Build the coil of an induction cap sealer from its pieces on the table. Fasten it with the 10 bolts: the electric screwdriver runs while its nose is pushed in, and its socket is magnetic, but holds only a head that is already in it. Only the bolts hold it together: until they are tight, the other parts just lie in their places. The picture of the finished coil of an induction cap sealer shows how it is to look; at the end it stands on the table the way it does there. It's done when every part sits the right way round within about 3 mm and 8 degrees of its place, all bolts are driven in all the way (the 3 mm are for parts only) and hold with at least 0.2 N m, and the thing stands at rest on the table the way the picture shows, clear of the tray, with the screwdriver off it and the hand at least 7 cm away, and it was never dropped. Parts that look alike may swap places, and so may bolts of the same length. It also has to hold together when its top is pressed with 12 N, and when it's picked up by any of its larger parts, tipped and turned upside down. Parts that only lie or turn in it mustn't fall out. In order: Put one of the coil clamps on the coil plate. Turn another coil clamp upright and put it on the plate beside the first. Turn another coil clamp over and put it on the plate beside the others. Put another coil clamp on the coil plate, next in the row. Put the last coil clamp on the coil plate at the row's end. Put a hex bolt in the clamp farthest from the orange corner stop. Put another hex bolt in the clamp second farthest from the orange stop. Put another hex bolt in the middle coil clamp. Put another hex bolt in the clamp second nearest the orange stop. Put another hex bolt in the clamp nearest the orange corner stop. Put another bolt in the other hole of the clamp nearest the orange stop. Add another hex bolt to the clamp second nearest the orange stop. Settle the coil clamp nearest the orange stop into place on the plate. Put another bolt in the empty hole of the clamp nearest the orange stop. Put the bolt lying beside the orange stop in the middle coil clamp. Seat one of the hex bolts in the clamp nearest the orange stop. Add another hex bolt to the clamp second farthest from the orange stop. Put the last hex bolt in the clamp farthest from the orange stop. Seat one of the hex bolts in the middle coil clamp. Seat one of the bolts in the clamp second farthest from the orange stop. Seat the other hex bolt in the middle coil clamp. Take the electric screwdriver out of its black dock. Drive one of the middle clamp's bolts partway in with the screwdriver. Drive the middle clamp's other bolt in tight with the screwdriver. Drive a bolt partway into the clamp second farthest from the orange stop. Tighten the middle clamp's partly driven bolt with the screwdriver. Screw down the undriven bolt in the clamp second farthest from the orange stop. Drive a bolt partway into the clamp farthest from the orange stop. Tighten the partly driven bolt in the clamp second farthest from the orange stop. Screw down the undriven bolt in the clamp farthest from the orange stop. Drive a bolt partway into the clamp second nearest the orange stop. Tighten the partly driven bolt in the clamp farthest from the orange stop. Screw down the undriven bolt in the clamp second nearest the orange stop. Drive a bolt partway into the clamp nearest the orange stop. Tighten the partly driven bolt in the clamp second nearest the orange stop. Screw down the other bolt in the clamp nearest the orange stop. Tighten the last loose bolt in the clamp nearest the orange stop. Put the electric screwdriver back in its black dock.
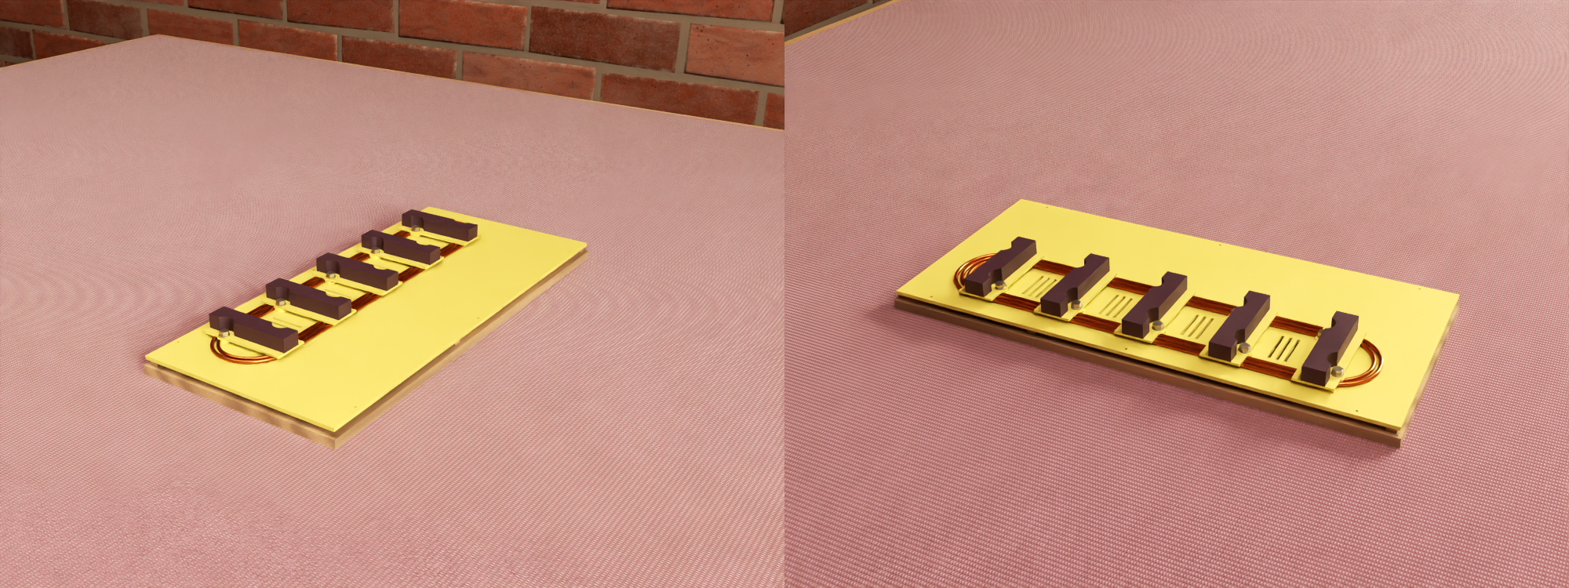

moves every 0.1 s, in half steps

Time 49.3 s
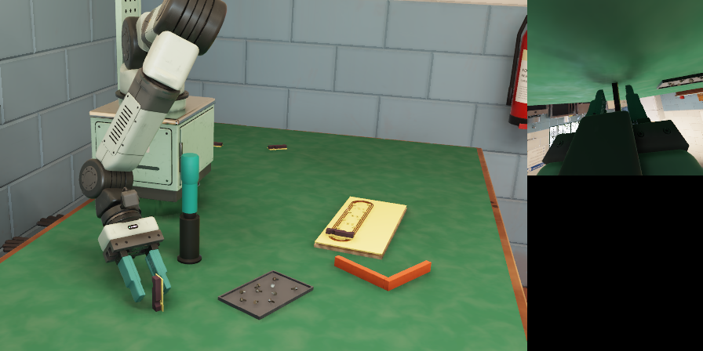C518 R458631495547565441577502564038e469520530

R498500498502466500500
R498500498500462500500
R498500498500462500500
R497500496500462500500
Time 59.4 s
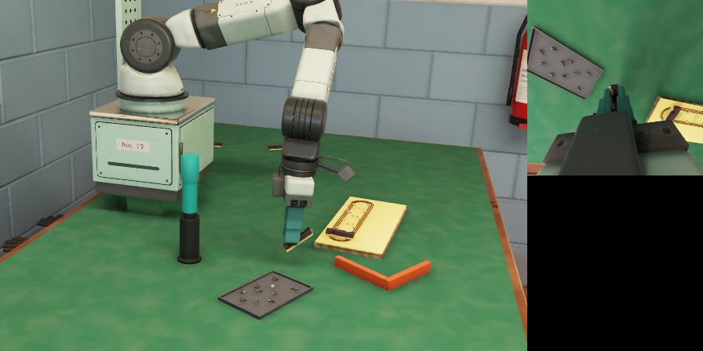C518 R518621538492600500497500600012e527516605

R555502575501524536500e516558588
R552502580503524536500
R548502583505524536500
R544502583507524537500
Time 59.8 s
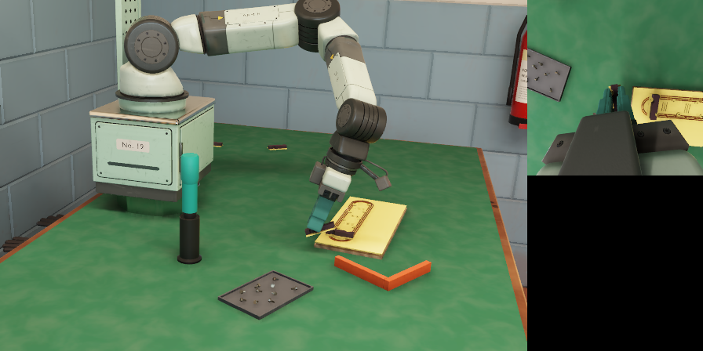C518 R530621555465594505514500599012e530528621

R544502583507524537500e505554515
R548502581509522535500
R550506582510520533500
R546516581508516523500
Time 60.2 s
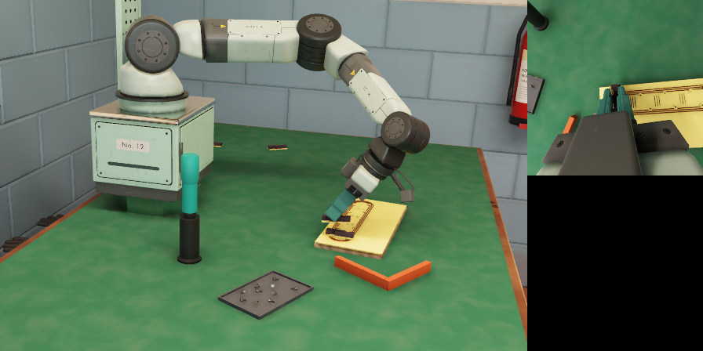C518 R540621573443580517530500596012e531539622

R538526572507512515500
R527530548505508507500
R514530522
R506522509
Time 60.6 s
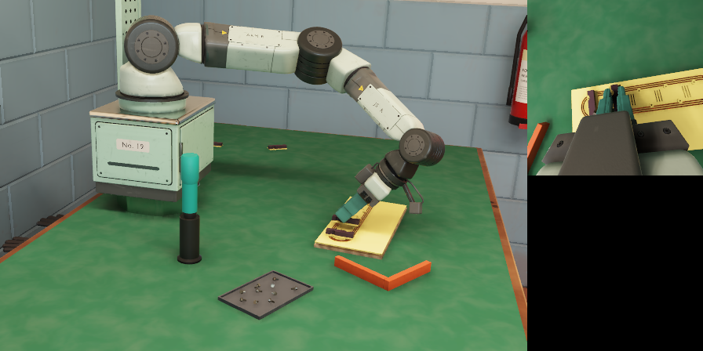C518 R546627584438575523535500594012e531545621

R502512502
R502504498
hold
hold
